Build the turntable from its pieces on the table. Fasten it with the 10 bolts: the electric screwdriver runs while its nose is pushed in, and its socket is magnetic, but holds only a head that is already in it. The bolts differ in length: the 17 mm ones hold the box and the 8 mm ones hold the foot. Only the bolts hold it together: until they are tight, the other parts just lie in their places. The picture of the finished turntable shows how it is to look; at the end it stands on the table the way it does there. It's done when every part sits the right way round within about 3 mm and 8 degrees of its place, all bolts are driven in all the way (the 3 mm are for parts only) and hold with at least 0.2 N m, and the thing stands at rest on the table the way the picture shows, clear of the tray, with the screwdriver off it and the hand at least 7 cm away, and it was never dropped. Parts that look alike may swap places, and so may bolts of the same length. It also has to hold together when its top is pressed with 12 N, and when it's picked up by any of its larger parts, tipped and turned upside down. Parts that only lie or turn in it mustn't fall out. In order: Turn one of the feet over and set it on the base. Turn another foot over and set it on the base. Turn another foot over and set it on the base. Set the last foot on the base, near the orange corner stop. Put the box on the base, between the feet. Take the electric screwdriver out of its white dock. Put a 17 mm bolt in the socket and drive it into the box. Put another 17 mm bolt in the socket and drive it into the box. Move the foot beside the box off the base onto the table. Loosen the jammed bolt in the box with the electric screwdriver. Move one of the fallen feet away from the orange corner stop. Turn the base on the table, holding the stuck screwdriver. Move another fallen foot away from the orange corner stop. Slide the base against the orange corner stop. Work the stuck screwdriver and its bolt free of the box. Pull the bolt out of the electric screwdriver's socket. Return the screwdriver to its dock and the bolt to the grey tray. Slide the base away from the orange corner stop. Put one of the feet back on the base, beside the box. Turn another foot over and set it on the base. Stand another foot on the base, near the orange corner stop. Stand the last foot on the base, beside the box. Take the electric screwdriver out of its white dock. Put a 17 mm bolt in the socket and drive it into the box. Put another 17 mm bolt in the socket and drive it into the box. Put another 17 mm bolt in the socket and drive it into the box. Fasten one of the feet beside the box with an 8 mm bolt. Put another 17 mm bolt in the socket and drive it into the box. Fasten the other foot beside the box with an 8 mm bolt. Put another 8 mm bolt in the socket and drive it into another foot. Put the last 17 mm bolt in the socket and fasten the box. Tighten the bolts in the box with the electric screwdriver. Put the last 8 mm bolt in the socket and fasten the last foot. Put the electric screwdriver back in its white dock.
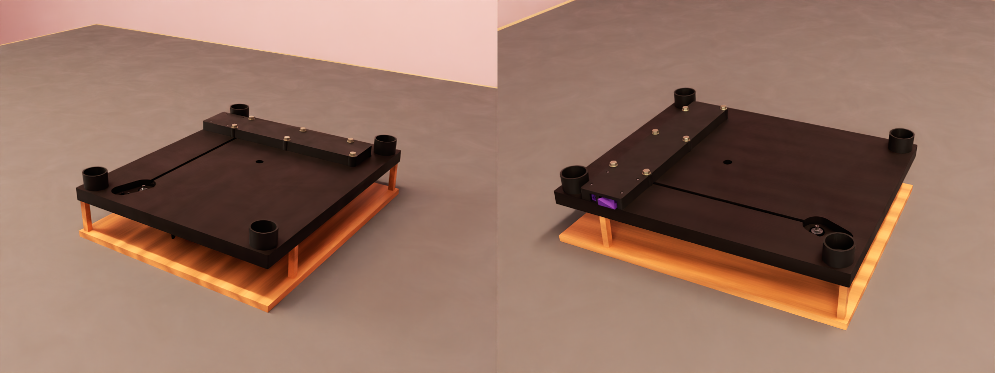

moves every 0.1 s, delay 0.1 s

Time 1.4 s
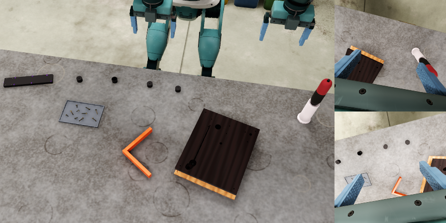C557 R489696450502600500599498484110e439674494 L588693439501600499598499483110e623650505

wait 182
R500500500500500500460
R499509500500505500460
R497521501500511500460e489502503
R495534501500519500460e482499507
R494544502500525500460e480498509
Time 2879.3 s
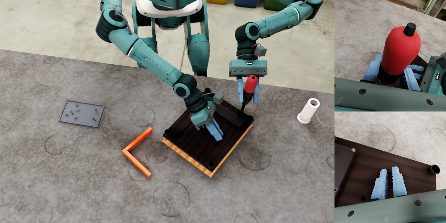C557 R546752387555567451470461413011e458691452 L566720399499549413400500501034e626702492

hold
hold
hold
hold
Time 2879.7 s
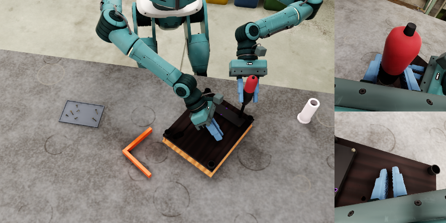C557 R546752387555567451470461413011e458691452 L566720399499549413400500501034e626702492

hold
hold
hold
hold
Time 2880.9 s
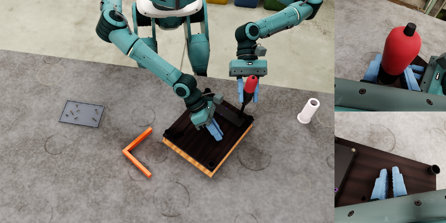C557 R546752387555567451470461413011e458691452 L566720399499549413400500501034e626702492

hold
hold
hold
hold
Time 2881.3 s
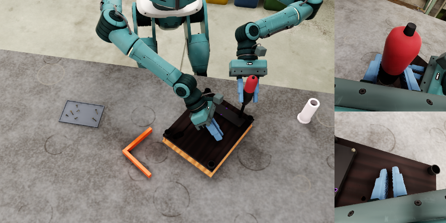C557 R546752387555567451470461413011e458691452 L566720399499549413400500501034e626702492

hold
hold
hold
hold
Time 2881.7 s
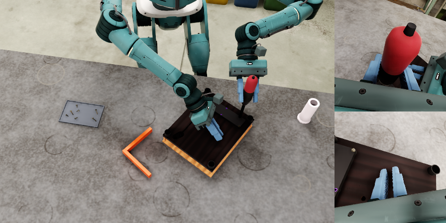C557 R546752387555567451470461413011e458691452 L566720399499549413400500501034e626702492

hold
hold
hold
hold
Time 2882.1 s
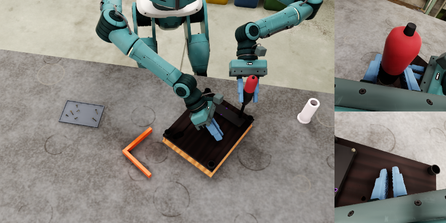C557 R546752387555567451470461413011e458691452 L566720399499549413400500502034e626702492

hold
hold
hold
hold
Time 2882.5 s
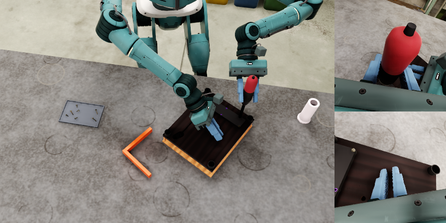C557 R546752387555567451470461413011e458691452 L566720399499549413400500502034e626702492

hold
hold
hold
hold
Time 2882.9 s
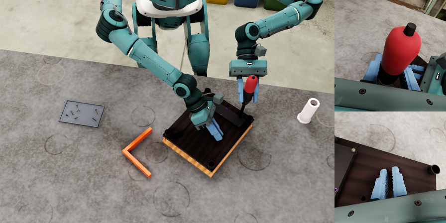C557 R546752387555567451470461413011e458691452 L566720399499549413400500502034e626702492

L501503499
L501495499
L501488499
L500481499
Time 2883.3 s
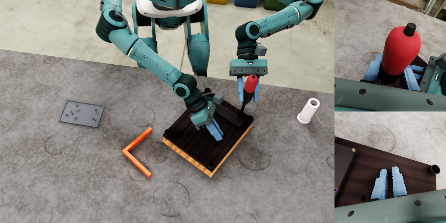C557 R546752387555568451470461413011e457690452 L566719398499550413400500502034e625701491

R499504501 L500483500
R497495502e499490501 L500492499
R491486506500498502500
R482480510499494503500
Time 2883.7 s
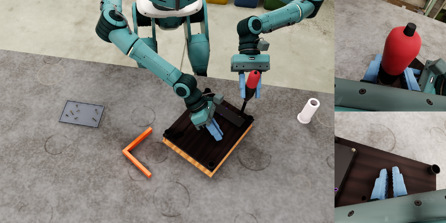C557 R545752387555568452471462412011e457689452 L567714398499550414400500501034e625699491

R472485513498488506500
R462492515497480509500
R454495516496475511500
R451496516496473512500
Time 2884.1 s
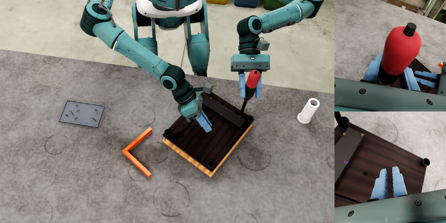C557 R531745393557573461496456410011e438686454 L566713398499550413400500502034e625699491

R451496517496472512500
R450497517496471512500
R449498516495472512500
R448499515495472513500
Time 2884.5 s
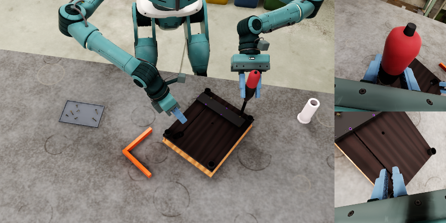C557 R508743400555581480540453421011e421689458 L566714398499550413400500502034e625699491

R449500514496472513500e478497511
R448503515496472513500 Le500497500
R449506515496472513500
R448508514496472512500
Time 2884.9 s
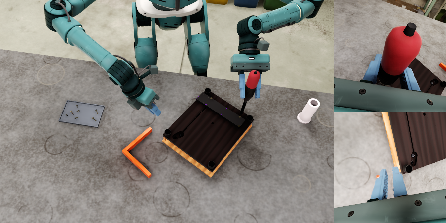C557 R489743405546588493572458445011e414687462 L566714398499550413400500502034e625699491

R448510514496472512500
R448511513495473513500
R449512514495473513500
R448512514496473513500
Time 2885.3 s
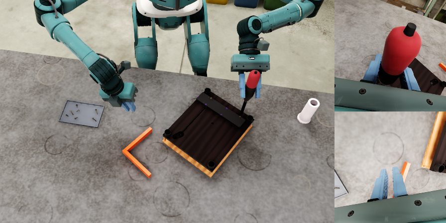C557 R463747411528596502595473488011e403688469 L566714398499550413400500502034e625699491

R448512513496473513500
R449512512496474512500e481499518
R458514510496478510500
R470517507497484507500
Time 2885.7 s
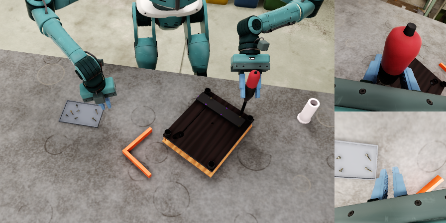C557 R442752416509600503596491528011e394689477 L566713398499550413400500502034e625699491

R482521504499490505500
R492521501
R499516500
R500508500500500500500
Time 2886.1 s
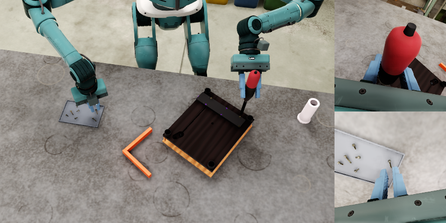C557 R435760418503600502592497540011e393691478 L566714398499550413400500501034e625699491

hold
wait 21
R500501501
R500504504
R499508507
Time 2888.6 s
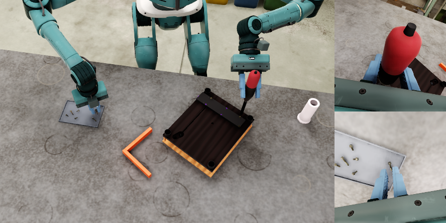C557 R435762418503600502592497540011e393692478 L566714398499550413400500501034e625699491

R499509506
R499508504
hold
R500502500
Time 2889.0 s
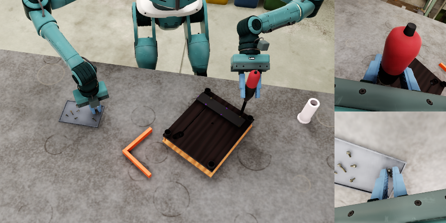C557 R435765420503600502592497540011e392693479 L566714398499550413400500501034e625699491

R500500500500500500495
R500500500
hold
hold
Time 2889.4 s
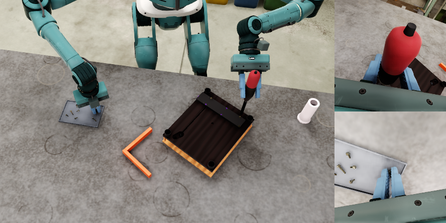C557 R435766420503600502592497540007e392693479 L566714398499550413400500501034e625699491

hold
R497500502
R495500505
R496500504
R498500501500500500505
hold
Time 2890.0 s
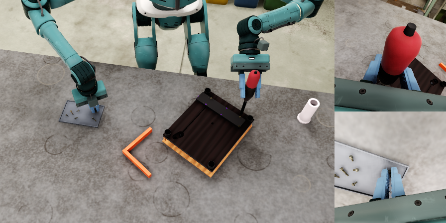C557 R434766421503600502592497540006e391694480 L566714398499550413400500502034e625699491

hold
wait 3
R500499500
R501495500
R501491499
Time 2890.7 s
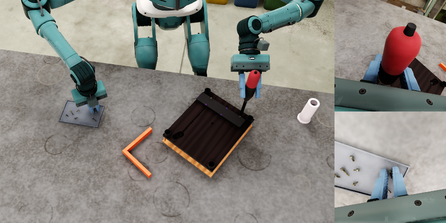C557 R433765421503600502592497540012e391693480 L566714398499550413400500501034e625699491

R502491496
R502494494
R502497496
hold
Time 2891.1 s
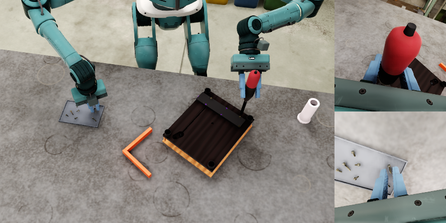C557 R434762420503600502592497540012e392693479 L566714398499550413400500501034e625699491

hold
R500500500499500500503
hold
R500500500500500500495
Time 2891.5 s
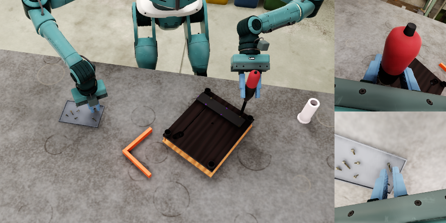C557 R434762419503600502592497540014e392693479 L566714398499550413400500501034e625699491

hold
hold
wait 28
R500501500
R500503500
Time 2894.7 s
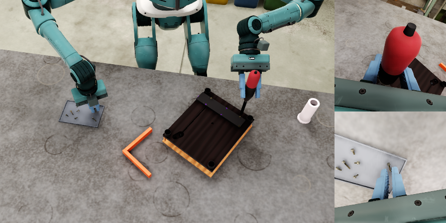C557 R434762419503600502592497540009e392693479 L566714398499550413400500501034e625699491

R500505500
R499506500
R499506500
R500505500
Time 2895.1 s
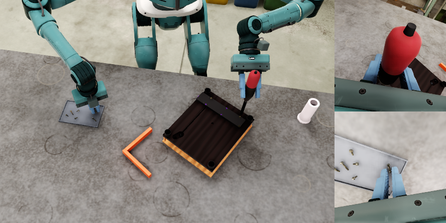C557 R434764419503600502592497540009e392693479 L566714398499550413400500501034e625699491

R501503500
R500502500
hold
hold
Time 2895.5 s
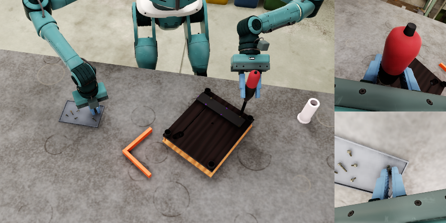C557 R434766419503600502592497540009e392694479 L566714398499550413400500501034e625699491

R500500500500500500491
hold
hold
hold
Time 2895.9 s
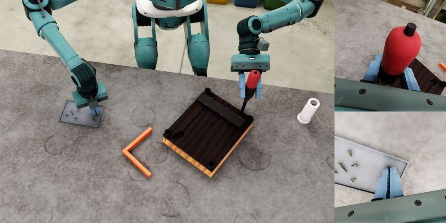C557 R434766419503600502592497540002e392694479 L566714398499550413400500501034e625699491

hold
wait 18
R500495500
R500485500
R505478500502502499500e503489498
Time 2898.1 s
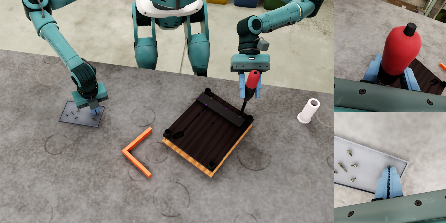C557 R434764419503600502592497540002e392693479 L566714398499550413400500501034e625699491

R515476500507506497500
R527479499512510495500
R540486499517514493500
R548491500521518492500
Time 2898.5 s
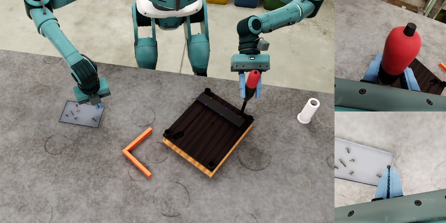C557 R443755419509599514595487528002e400690472 L566713398499550413400500501034e625699491

R552491499522519491500
R552489498522519491500 L496496501
R552488498522519491500 L487489501500502500500
R551488498521519491500e535511482 L478481502500505500500
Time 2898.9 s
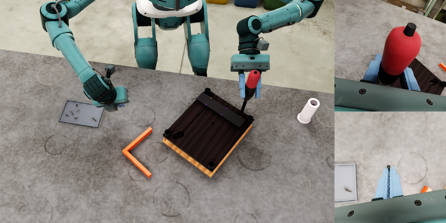C557 R466751418530586541595471493002e416694460 L565712398498550413400500502034e624698490

R551488497521519490500 L469474503500507500500e488486487
R552487496522519490500 L463469505500508500500
R552488496522519491500 L460468506499508500500
R553490495522519491500 L460473505500508500500
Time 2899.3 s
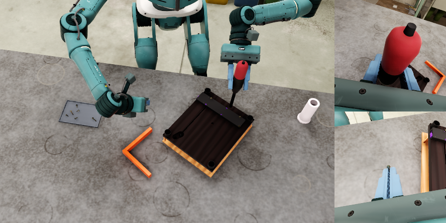C557 R488745417555564554583467456002e431700454 L551701400489550414401500513034e617692483

R553486494521519490500 L463472504500507500500
R553486493521519490500 L471481504499506500500
R553487491522520491500 L482496502499504500500e492495495
R552488491522519491500 L492507500500502500500
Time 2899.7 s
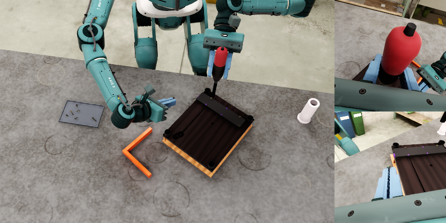C557 R512740414577537552562477425002e442708452 L536692401481550415403500522034e611688478

R549488491521519491500 L497508500
R541489492518517492500 L500506500
R530492494513512495500 L501505500
R519495496508508497500 L500504500
